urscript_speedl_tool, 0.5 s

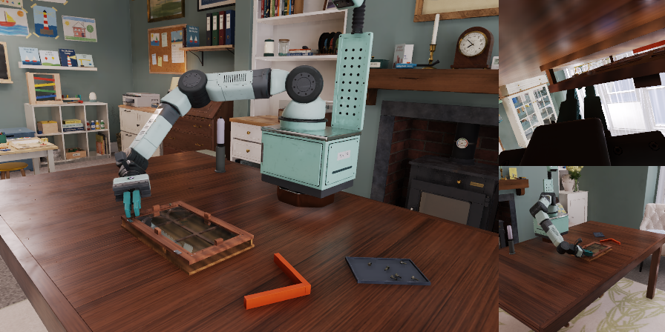R -295 344 849, 27 34 -90, 96 -11 25, 11. Camera 395, 1 25 97, 100 -3 0

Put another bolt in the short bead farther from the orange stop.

speedl(in_tool([-0.054, 0.052, 0.007, -0.06, 0.05, -0.03]), a=5)
rq_move(226)
